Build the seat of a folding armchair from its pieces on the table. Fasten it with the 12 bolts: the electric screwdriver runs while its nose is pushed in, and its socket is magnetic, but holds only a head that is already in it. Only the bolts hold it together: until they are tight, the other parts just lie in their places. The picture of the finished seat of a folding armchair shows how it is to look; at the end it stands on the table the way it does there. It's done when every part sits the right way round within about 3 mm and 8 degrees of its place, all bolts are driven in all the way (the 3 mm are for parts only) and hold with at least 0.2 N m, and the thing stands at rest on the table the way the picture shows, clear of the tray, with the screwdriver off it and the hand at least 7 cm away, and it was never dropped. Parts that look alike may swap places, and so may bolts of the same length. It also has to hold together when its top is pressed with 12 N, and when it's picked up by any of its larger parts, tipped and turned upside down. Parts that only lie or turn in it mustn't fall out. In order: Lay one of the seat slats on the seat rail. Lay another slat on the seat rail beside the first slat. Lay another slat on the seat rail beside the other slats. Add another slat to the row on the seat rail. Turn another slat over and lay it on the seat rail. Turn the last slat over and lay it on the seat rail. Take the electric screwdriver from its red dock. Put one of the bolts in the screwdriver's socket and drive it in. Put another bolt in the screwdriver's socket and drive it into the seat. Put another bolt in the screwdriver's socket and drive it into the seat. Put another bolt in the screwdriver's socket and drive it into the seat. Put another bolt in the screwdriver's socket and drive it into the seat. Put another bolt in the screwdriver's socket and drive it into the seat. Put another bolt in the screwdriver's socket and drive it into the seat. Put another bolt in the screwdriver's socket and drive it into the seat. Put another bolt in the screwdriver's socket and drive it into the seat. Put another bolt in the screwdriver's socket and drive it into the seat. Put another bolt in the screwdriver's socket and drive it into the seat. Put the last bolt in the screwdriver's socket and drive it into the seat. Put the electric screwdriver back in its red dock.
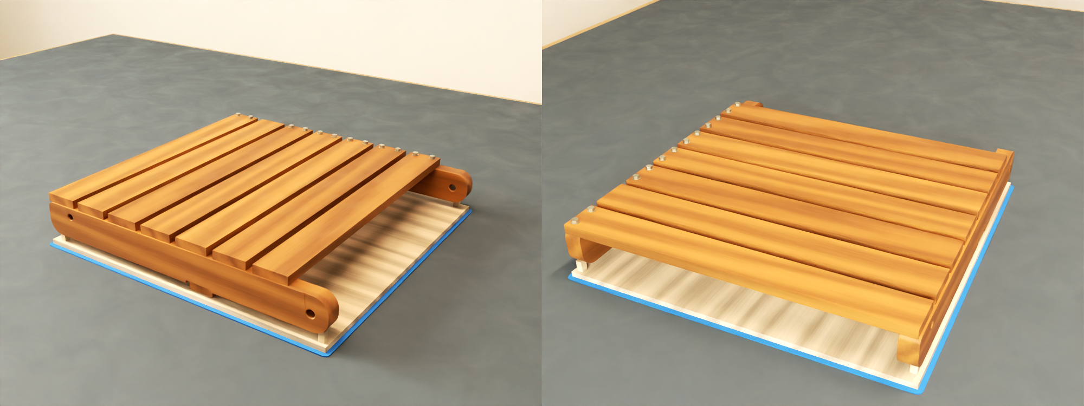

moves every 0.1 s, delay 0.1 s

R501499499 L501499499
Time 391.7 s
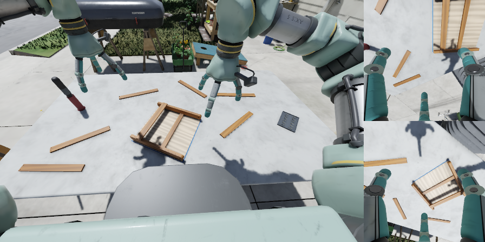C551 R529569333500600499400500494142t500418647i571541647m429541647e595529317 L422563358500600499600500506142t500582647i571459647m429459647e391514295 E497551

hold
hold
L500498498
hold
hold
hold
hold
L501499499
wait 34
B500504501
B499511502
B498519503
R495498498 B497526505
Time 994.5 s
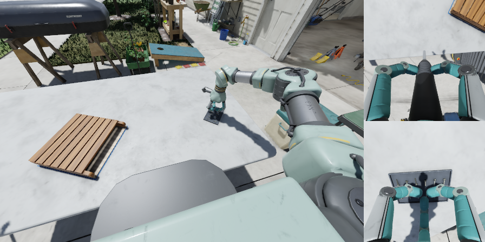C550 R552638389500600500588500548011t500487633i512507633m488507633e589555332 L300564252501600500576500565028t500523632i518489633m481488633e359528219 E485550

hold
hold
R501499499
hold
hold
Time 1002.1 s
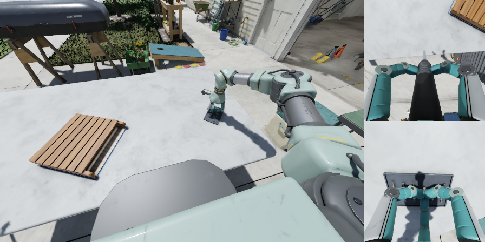C550 R552640390500600500583499556000t500493633i507504633m493504633e588557333 L300564252501600500576499565028t500523632i518489633m481488633e359528219 E485550

hold
hold
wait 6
Ri495496497
hold
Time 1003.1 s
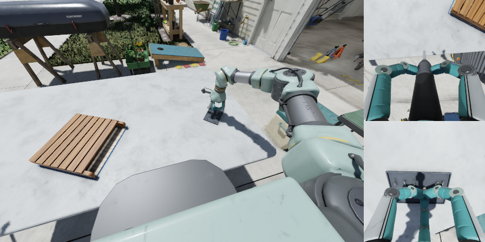C550 R553638390500600500583500556000t500493633i507504633m493504633e588556333 L300564252501600500576500565028t500523632i518489633m481488633e359528219 E485550

Ri495496496
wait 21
Li477510482
hold
hold
hold
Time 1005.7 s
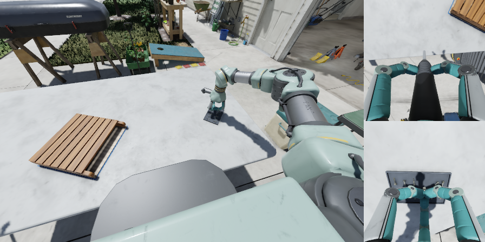C550 R552638390500600500583500556000t500493633i507504633m493504632e588556333 L300564252501600500576499565028t500523632i518489633m481488633e359528219 E485550

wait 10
Ri495496496
hold
hold
hold
hold
hold
hold
B500498500
B502490500
B503482500
B503483500
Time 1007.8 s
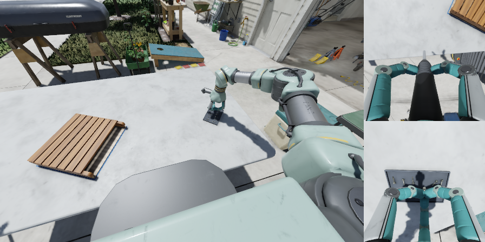C550 R553637390501600501583499556000t500493633i507504633m493504632e589556333 L301565253501600500576499565028t500523632i518489633m481488633e359528220 E485550

hold
hold
R494495497501500500500
hold
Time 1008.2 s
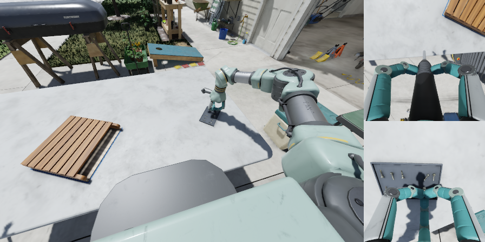C551 R552638389500600500583500556000t500493633i507504633m493504632e587556332 L300563252500600500576500565028t500523632i518489633m481488633e357528219 E485550

hold
hold
hold
Ri495495496
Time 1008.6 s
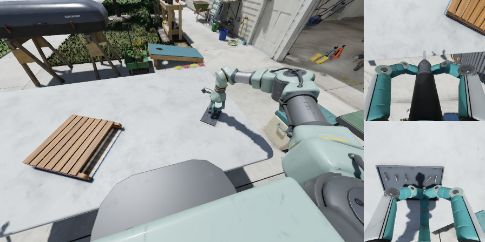C550 R553638390500600501583500555000t500493633i507504633m493504632e588556333 L301564252501600500576500565028t500523632i518489633m481488633e359528219 E485550

R500498498
hold
hold
hold
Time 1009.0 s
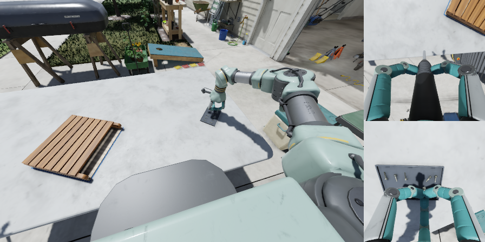C550 R552638390500600501583500556000t500492633i507504633m494504632e589556333 L300564252501600500576499565028t500523632i518489633m481488633e359528219 E485550

hold
hold
hold
hold
hold
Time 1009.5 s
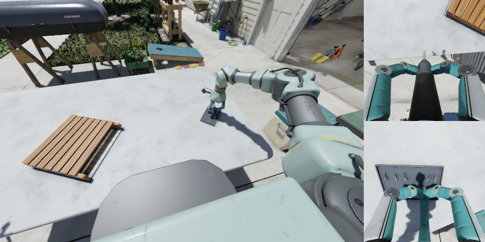C550 R552638390500600501583500555000t500492633i507504633m494504632e588556332 L300564252501600500576500565028t500523632i518489633m481488633e358528219 E485550

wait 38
Ri495496495
hold
hold
hold
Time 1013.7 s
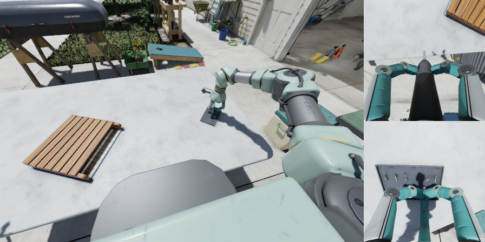C550 R552638390500600501583500555000t500493633i507504633m494504632e588556332 L300564252501600500576499565028t500523632i518489633m481488633e358528219 E485550

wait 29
R499499498500501500500
R494497495500505500500
R489497492500509500500
R486500491500511500500
R487505492500510500500
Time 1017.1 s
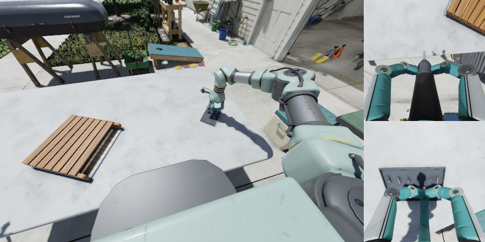C550 R550637388500600500586500551000t500493633i507504633m494504632e588556333 L300564252501600500576500565028t500523632i518489633m481488633e358528219 E485550

R493510495
R499512498
R502511499
R501509499501500501500
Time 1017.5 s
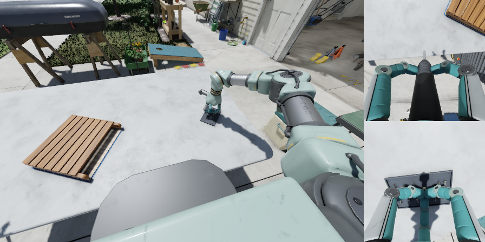C550 R547641387500600500590499543000t500493633i507504633m494504632e587558333 L300564252501600500576499565028t500523632i518489633m481488633e359528219 E485550

R500507499
R501505499
R501503499
hold
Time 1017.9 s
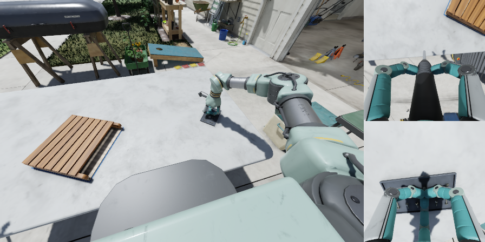C550 R547644387500600501590500543000t500493633i507504633m494504632e587560333 L300564252501600500576500565028t500523632i518489633m481488633e358528219 E485550

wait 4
Li476509482
hold
hold
Li477509482
Rt500503498i495496496m504498497
Rt500501499i498498498m502499499
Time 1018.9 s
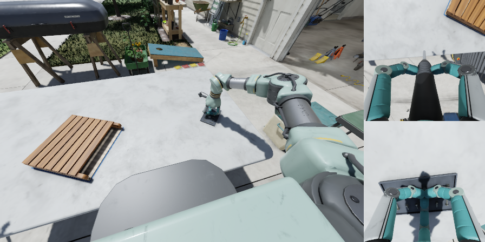C550 R547645387500600501590500543000t500493633i507504633m494504632e587560333 L300564252501600500576499565028t500523632i518489633m481488633e359528219 E485550

Rt500499500i501500500m499500500 Lm524509481
Rt500498500i502501500m498501500
Rt500497500i503502500m498501500
Ri502502500
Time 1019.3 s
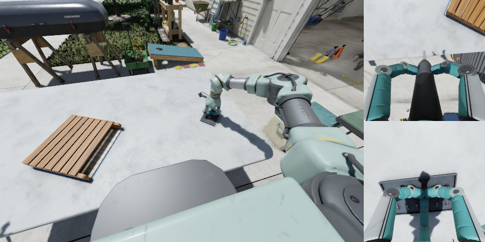C550 R547645387500600501590500543002t500491633i508504633m492504633e587560333 L300564252501600500576499565028t500523632i518489633m481488633e359528219 E485550

Rt500498500m498501500
Rt500496500i502502500m496502500
Rt500497500m497502500
hold
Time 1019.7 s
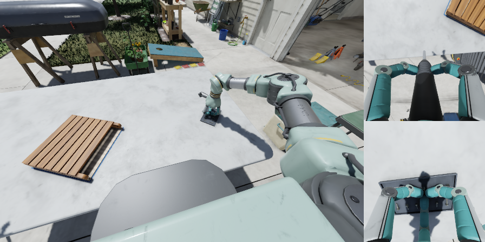C550 R547645387500600501590500543008t500488633i510506633m490506632e587560333 L300564252501600500576499565028t500523632i518489633m481488633e359528219 E485550

Rt500498500i502501500m498501500
Ri502501500m498501500
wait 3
R501498499
R501496499
R501492500
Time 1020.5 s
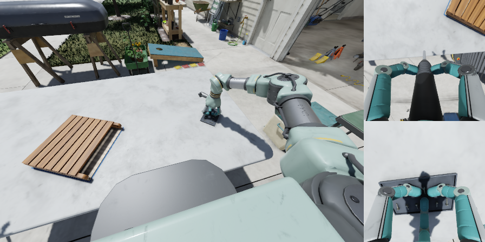C550 R547645387500600501590500543015t500485633i513508633m487508633e587560333 L300564252501600500576500565028t500523632i518489633m481488633e359528219 E485550

R501488499t500502500i498499500m502499500
R501485499t500503498i497498498m502499498
R502483498t500505497i494497496m505497496
R502487498t500506497i493496495m507496496
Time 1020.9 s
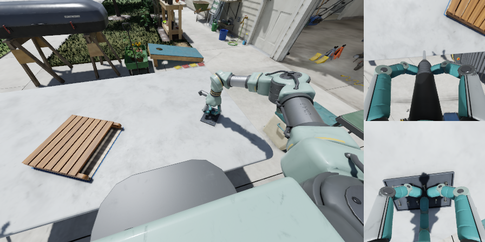C550 R546641387500600501590500543012t500486632i512507633m488507632e587558333 L300564252501600500576500565028t500523632i518489633m481488633e359528219 E485550

Rt500504498
Rt500497502i503502503m498501503
hold
Rm496502503
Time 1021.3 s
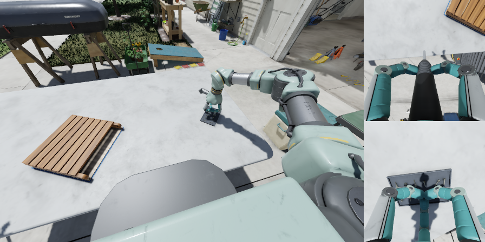C550 R547638386500600501590500543002t500490630i507504629m492504630e588556333 L300564252501600500576499565028t500523632i518489633m481488633e358528219 E485550

Rt500499501
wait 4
Lm525509481
hold
hold
Lm524509482
hold
hold
Lm525509481
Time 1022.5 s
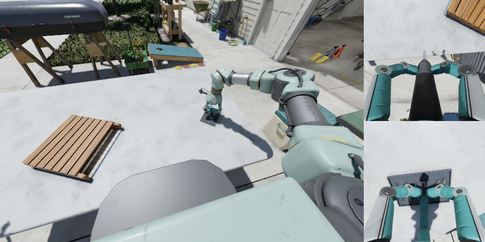C550 R547638386500600501590500543010t500487632i511507632m489506633e588556333 L300564252501600500576499565028t500523632i518489633m481488633e359528219 E485550

hold
hold
Lm524509482
hold
hold
Lm525509481
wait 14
Lt500490495
hold
hold
hold
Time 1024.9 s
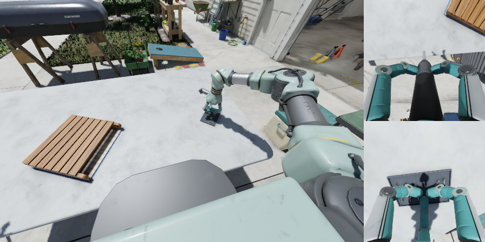C550 R547638386500600501590500543010t500487632i511507632m489506633e588556333 L300564252501600500576499565028t500523632i518489633m481488633e359528219 E485550

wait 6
Lt500489494
hold
hold
hold
hold
hold
R501503500500496500500
R501508500500492500500
R501511500499489500500
R501510500500489500500
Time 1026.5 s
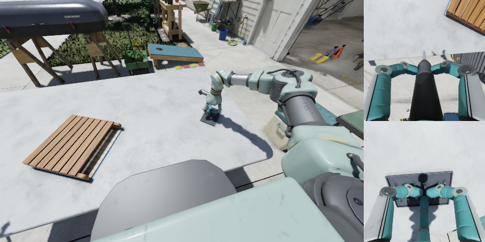C550 R547640387500600501587500549010t500487632i511507632m489506633e588557333 L300564252501600500576499565028t500523632i518489633m481488633e359528219 E485550

R501509500500490500500
R502508499500493500500
R501506499500496500500
R501504499
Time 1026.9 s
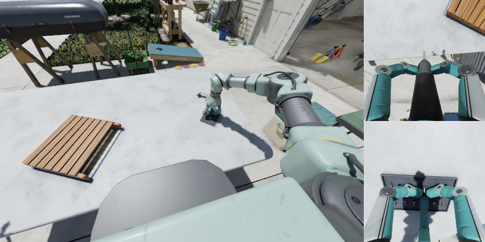C550 R547644387500600500581500558010t500487632i511507632m489506633e586559333 L300564252501600500576500565028t500523632i518489633m481488633e359528219 E485550

R501502500
R502502500t500504500i497498500m504498500
R502502500t500505500i496497500
R502502499t500505500m505498500
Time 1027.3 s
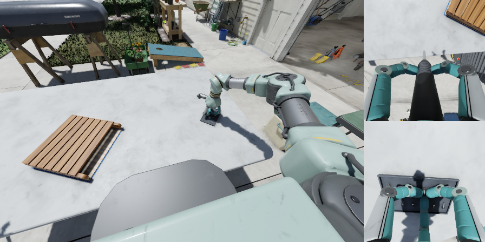C550 R547645387500600500581500559006t500489633i510506633m490505633e586560333 L300564252501600500576499565028t500523632i518489633m481488633e359528219 E485550

Rt500505500i496497500m505498500
Rt500504500i496498500m504498500
Rt500501499i498499498m502498498
Rt500502496i496497495m504497495
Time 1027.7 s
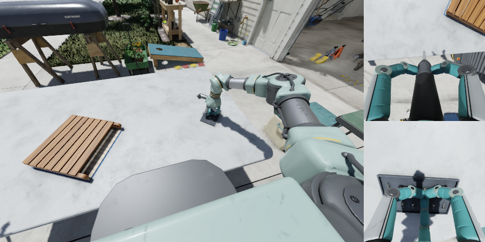C550 R547645387500600501581500559000t500493634i507504634m493504634e586560334 L300564252501600500576499565028t500523632i518489633m481488633e359528220 E485550

R501499499t500502497
R501495499t500504498i494497497m505497497
R501492499
R501490499
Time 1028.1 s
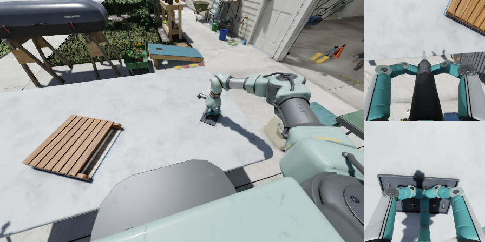C550 R547645387500600500581500559000t500492632i507504633m493504633e586560333 L300564252501600500576500565028t500523632i518489633m481488633e358528219 E485550

R501489499
R501489499i494497496
R501488499
R501487499
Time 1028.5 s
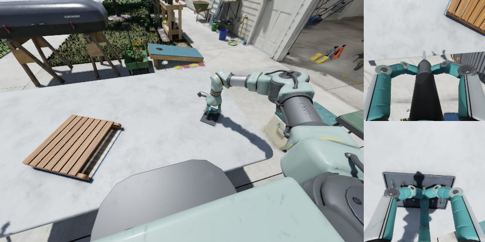C550 R547642387500600501581500559000t500492633i507504633m494504633e587558333 L300564252501600500576499565028t500523632i518489633m481488633e359528219 E485550

R501490499
hold
hold
hold
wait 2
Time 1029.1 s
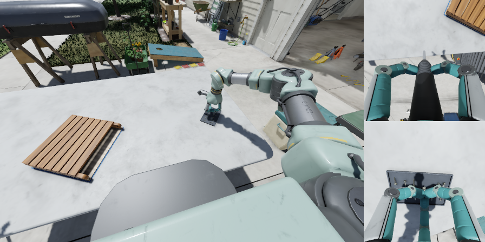C550 R547639387500600501581500559000t500492633i507504633m494504633e587556333 L300564252501600500576499565028t500522632i518489633m481488633e359528219 E485550

hold
Lm524508482
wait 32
Li477509483
hold
hold
hold
hold
hold
hold
hold
R501498499 L503497499
R501492499 L508497502
R500485498500500501500 L515497506500501499500
R491481494501498506500 L527499513500501497500
R480480488502497513500 L538500520500501496500
